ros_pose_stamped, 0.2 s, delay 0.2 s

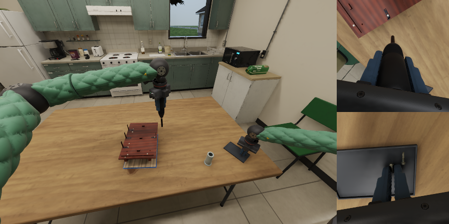R 541 -603 776, 0 0 -100, -80 -61 0, 7. L 685 -65 1129, 0 0 -100, 64 -76 0, 36. Base. Camera 149 -20 1493, 79 -13 -60, -16 -99 0
right_pose: {position: {x: 0.5406, y: -0.6031, z: 0.7761}, orientation: {x: -0.896, y: 0.444, z: 0.002, w: 0.001}}
right_gripper: {position: 0.0071}
left_pose: {position: {x: 0.6853, y: -0.0652, z: 1.1288}, orientation: {x: -0.939, y: -0.343, z: -0.001, w: 0.002}}
left_gripper: {position: 0.0360}
base: {forward: 0.0000, left: 0.0000, turn_left: 0.000}

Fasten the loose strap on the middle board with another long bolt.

right_pose: {position: {x: 0.5405, y: -0.6038, z: 0.7762}, orientation: {x: -0.896, y: 0.444, z: 0.003, w: 0.001}}
right_gripper: {position: 0.0001}
left_pose: {position: {x: 0.6851, y: -0.0650, z: 1.1300}, orientation: {x: -0.939, y: -0.343, z: -0.001, w: 0.002}}
left_gripper: {position: 0.0261}
base: {forward: 0.0000, left: 0.0001, turn_left: 0.000}
